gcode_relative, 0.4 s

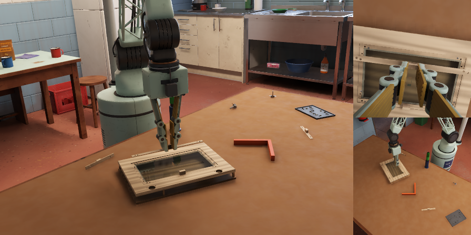R 17 -625 95, 0 1 -100, 100 7 0, 17. Base. Camera -254 -1656 574, 26 90 -35, 95 -30 -5

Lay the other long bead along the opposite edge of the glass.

G91 G1 X-0.9 Y13.0 Z-10.4 A-0.1 B4.0 C-0.1 S0.0
